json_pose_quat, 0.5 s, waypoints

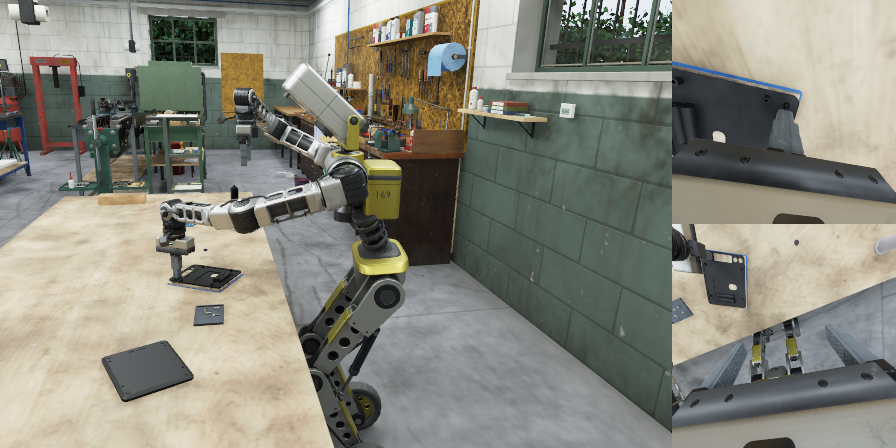R 376 -144 1118, 0 0 -100, 0 -100 0, 110. L 576 74 787, 0 0 -100, 94 -35 0, 0. Base. Camera 171 1607 1395, -6 -96 -28, -100 6 2
{"right": {"position": [0.376, -0.144, 1.118], "rotation": [0.002, -1.000, 0.000, 0.000], "gripper": 0.110}, "left": {"position": [0.576, 0.074, 0.787], "rotation": [0.002, -0.820, -0.572, 0.000], "gripper": 0.000}, "base": [0.000, 0.000, 0.000]}

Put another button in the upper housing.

{"right": {"position": [0.377, -0.144, 1.118]}, "left": {"position": [0.561, 0.098, 0.822]}}
